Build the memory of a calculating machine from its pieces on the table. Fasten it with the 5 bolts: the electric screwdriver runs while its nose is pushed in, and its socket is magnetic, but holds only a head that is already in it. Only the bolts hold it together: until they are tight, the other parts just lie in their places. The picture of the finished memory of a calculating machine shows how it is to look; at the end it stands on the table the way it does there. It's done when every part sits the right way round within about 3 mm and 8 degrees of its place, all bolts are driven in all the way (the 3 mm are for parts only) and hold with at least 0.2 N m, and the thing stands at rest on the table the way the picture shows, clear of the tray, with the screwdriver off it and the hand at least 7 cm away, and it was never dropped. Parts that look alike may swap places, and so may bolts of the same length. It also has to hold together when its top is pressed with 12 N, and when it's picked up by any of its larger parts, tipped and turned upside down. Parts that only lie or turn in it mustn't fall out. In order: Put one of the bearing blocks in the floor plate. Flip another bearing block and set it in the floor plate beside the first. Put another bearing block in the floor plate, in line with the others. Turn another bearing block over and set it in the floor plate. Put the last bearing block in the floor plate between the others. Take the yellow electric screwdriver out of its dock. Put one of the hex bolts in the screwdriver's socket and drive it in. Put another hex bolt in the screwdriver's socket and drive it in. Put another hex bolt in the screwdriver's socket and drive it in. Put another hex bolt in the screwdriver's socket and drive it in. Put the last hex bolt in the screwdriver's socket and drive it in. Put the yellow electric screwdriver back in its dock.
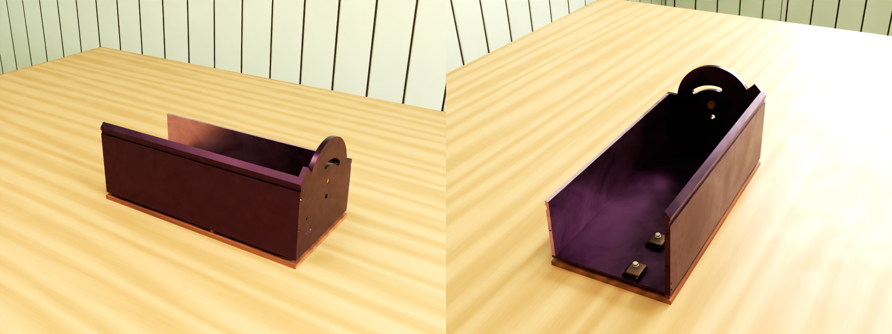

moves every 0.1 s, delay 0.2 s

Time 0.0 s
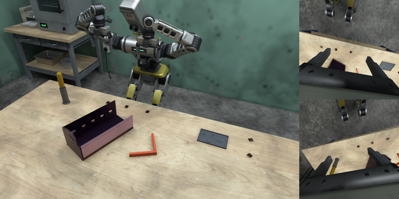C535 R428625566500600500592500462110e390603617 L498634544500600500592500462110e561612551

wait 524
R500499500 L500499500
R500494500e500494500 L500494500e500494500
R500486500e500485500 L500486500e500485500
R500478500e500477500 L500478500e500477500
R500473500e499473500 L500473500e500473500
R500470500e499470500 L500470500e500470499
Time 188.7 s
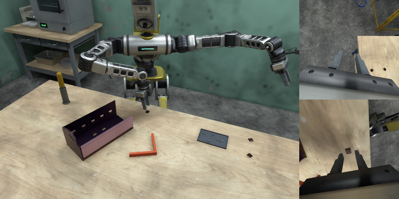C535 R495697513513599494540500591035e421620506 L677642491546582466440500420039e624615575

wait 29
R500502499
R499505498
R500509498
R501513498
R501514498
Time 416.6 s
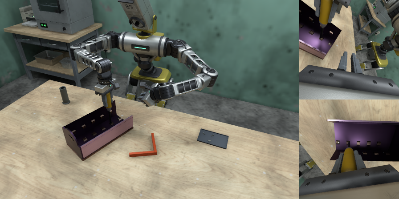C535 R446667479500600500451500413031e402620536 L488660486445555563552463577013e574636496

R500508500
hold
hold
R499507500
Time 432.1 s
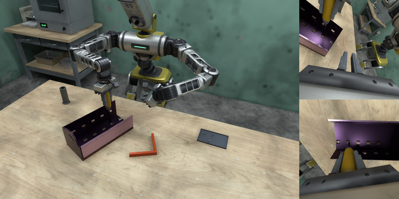C535 R446663480501600500451500413031e401619536 L493659482446557562550462578013e576633497

R502461505501500489500 L539511484495494487500
R503458507501500486500 L543515483495493485500
R504457509500500483500 L546518484494493485500
R504456510500500481500 L546519485493492484500
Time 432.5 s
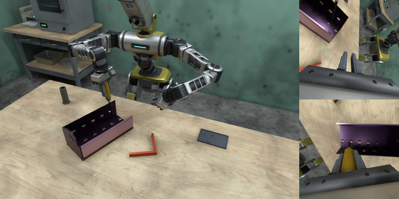C535 R447645482517599501451509413031e399614538 L511664474453571553536460584013e583630500

R504455510500500481500 L546520486492491484500
R504457508501500482500 L546520485492491485500
R503463507501500484500 L546520485492491486500e515494513
R502470506500500487500e496497503 L547520483492490486500
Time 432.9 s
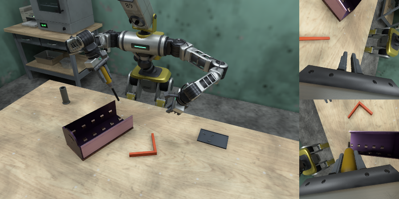C535 R449627486543590501455522413031e395612541 L531672468465585539516464592013e590629506

R501477505500500491500 L547520483491490486500e514496512
R501486503501500494500 L548519484491490486500
R501489502500500496500 L547516484490490487500
L548518486490489487500
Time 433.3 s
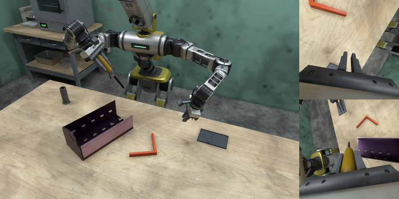C535 R449617488556583501459529413031e394611542 L551680460478595523496475597013e597627511

L545520486491490488500
L540520487491491490500
L532521489492492492500
L525521492494494493500
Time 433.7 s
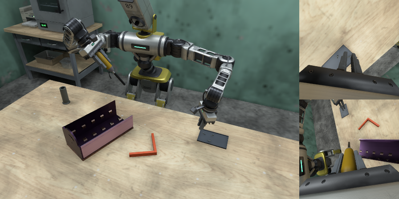C535 R449616488557582501460529413031e393611542 L568687455491599510480489597013e601628516

L519519494496496495500
L512516496497497497500
L506512498
L502509499
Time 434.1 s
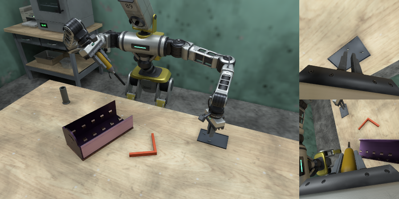C535 R449616488557582501460529413031e393611542 L578697451499600501471499596013e602629518

L500506500
hold
hold
hold
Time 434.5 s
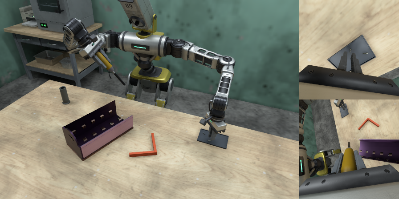C535 R449616488557582501460529413031e393611542 L578699451500600500470499596013e602630518

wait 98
L501501500
L501504501
L501507501499500500500
L501509501
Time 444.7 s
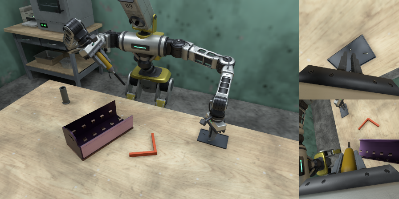C535 R449616488557582501460529413031e393611542 L579700451499600500471500596013e602630518

L501509501
L500509501500501499500
L500506501
L500504500500500500500
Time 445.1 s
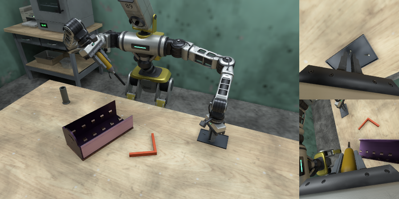C535 R449616488557582501460529413031e393611542 L579704452500600499471501596013e602631518

hold
hold
L500502500500500500487
hold
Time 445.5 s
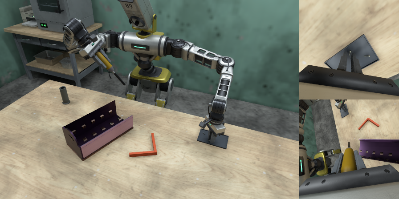C535 R449616488557582501460529413031e393611542 L579704452500600500471500596013e602631518

hold
hold
hold
hold
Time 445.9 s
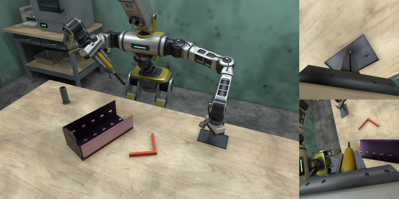C535 R449616488557582501460529413031e393611542 L579704452500600500471500596002e602631518

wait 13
R503501500 L500499500
R507503499 L500496500
R512507498 L498490500
R517510498 L496486502501501501500
R520514498 L490483504503503503500
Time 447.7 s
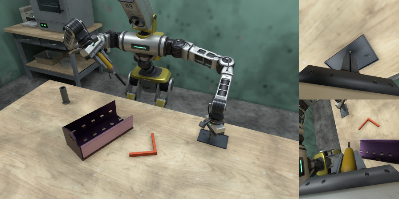C535 R451617488557582501460529413031e394612541 L579703452500600499471501596002e602630518

R521515498 L484480505504504504500
R519515498 L475477507506506506500
R517513499 L467477510508507508500e494494492
R512511499 L460477512509509510500
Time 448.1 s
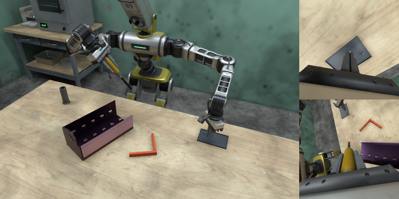C535 R460623487557582501460529413031e397615539 L574695453496600504475495597002e602629517

R507507500 L456479514510510511500
R503503500 L453480516510510512500
L452480517510510513500
L453480517509511514500
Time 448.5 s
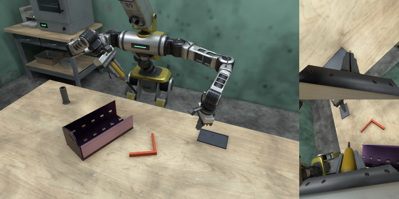C535 R464627486557582501460529413031e397616538 L556686459483597519490480597002e598628512

L454481517509510514500
L453480516509510514500
L452479516508509515500
L452479515508509516500e484501487
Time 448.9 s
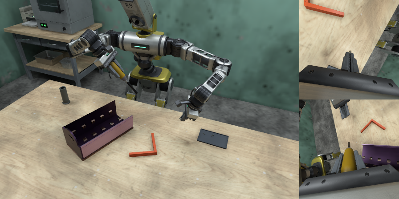C535 R464627486557582501460529413031e397616538 L536677467469588535510467594002e592629507

L453478515508509516500
L454477514507508516500
L456479514506507516500
L458481515506507515500
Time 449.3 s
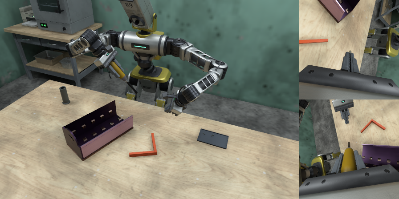C535 R464627486557582501460529413031e397616538 L514667474455573551534461585002e584630501

L461483516505506513500
L465488516504504510500
L469492515503503508500
L476496512502502506500
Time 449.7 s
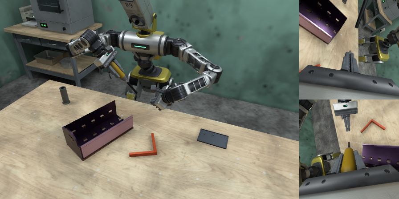C535 R464627486557582501460529413031e397616538 L499660480448560560547462580002e578633498

L483500510e495501497
L489502508
L493501505500500501500
hold
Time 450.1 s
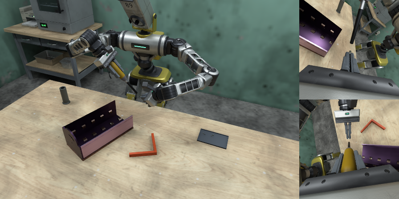C535 R464627486557582501460529413031e397617538 L489659486445555563552463577002e575634496

hold
L500500500
hold
hold
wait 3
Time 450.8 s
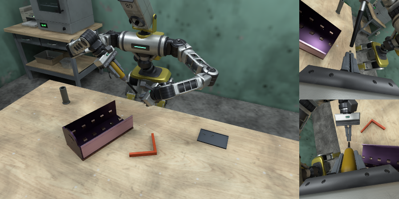C535 R464627486557582501460529413031e397617538 L488659486445555563552463577002e575635496

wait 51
R502500500
R503500499
R504501498
R504501497
R504502498
R503502500
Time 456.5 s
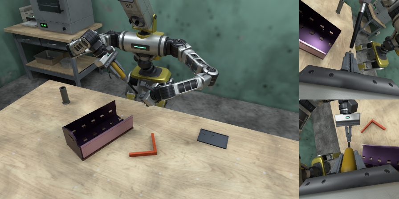C535 R466628486557582501460529413031e399617538 L488659486445555563552463577002e575635496

R502502501
R501502500
R501501500
R501500500
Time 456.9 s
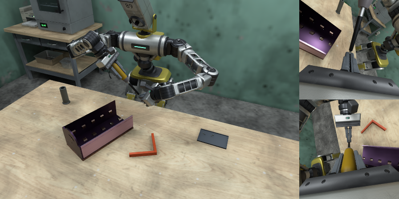C535 R467629486557582501460529413031e399617537 L488659486445555563552463577002e575635496

R501500499498497500500
R501501499495494500500
R500501500493490499500
R499501502491488499500
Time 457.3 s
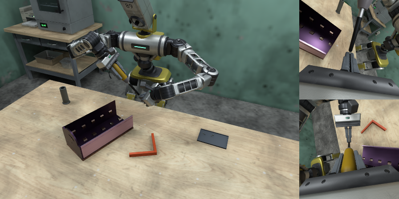C535 R467629485557582501462527412031e399617537 L488660486445555563552463577002e575635496

R500500502490486500500
R501500502490485500500
R502500500490484500500 L500499500
R501500499489483499500
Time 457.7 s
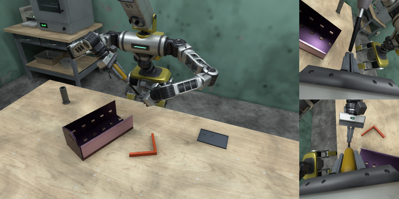C535 R467629486557582500482513402031e399619537 L488660486445555563552463577002e575635496

R501500499489483499500
R500501499489484500500
R500501500489484500500
R500501500489484500500
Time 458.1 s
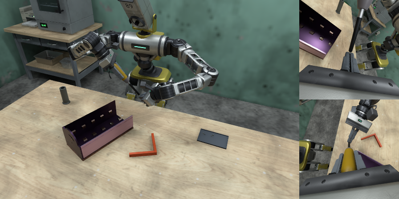C535 R467629485557582501504499400031e400620537 L488659486445555563552463577002e575635496

R500501501489484500500
R500500501489484500500
R501500500489484500500
R501500500489484500500
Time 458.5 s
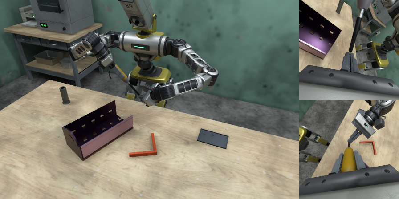C535 R467629485558582501527482405031e400621536 L488660486445555563552463577002e575635496

R501500500490485500500
R500500501491487500500
hold
R501501500501501500500
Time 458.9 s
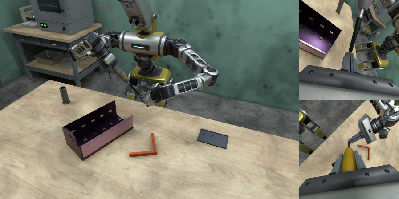C535 R467629485557582501549467419031e401621536 L488659486445555563552463577002e575635496

R501501500505506500500
R501501500506507500500
R500500501505508500500
R500500501505508501500
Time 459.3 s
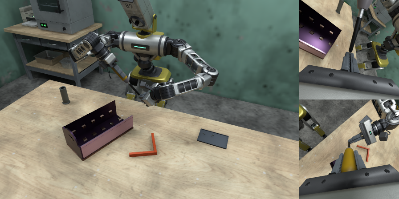C535 R467629485558582501545469416031e401621536 L488660486445555563552463577002e575635496

R500500501504505501500
hold
hold
hold
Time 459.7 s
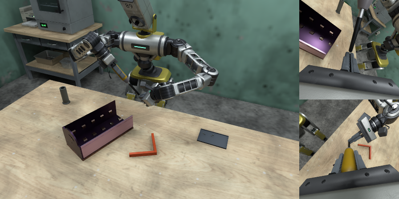C535 R467629485557582501538474411031e400621536 L488660486445555563552463577002e575635496

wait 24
R501500501
R501500501500498500500
R501500500497495500500
R500500500495492500500
R500500500493489500500
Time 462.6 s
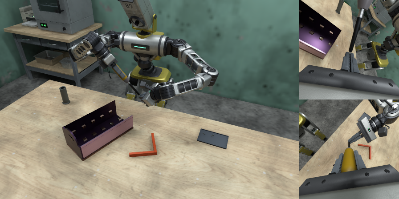C535 R467629485557582501540472413031e400621536 L488660486445555563552463577002e575635496

R500501500491487500500
R500501501490486500500
R500500502490485500500
R501499501490484500500
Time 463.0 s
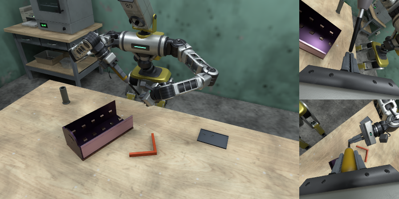C535 R467629485558582500555462426031e401622536 L488660486445555563552463577002e575635496

R501499500489483500500
R500499500489483500500
R500499500489484500500
R500500500489484500500
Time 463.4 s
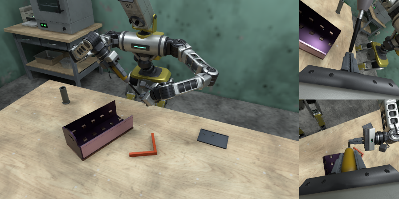C535 R467629485557582500570451448031e401622536 L488659486445555563552464577002e575635496

R500500500489484500500
R499500500489484500500
R499500500489484500500
R499500500489484501500
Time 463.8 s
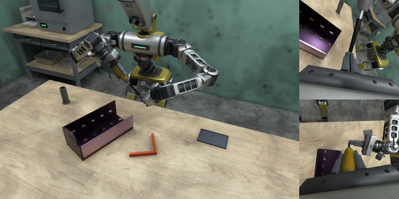C535 R467629485557582500579445475031e402623535 L488659486445555563552464577001e575635496

R500499500489484501500
R500499500490485501500
R500499500493489500500
R499499500498497500500
